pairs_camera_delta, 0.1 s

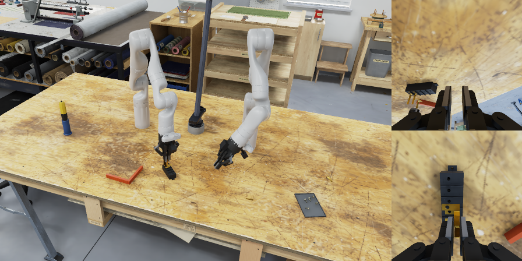R -142 129 1644, -3 85 53, -89 21 -39, 7. L 106 154 1561, -56 73 38, 19 56 -81, 13. Camera 1078, 3 -85 -53

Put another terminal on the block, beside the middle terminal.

R: position x=+0 y=+12 z=+7 rotation rx=-0.1 ry=+0.0 rz=+0.0 grip=-7 | L: position x=+27 y=+17 z=-3 rotation rx=-10.3 ry=+16.6 rz=+3.0
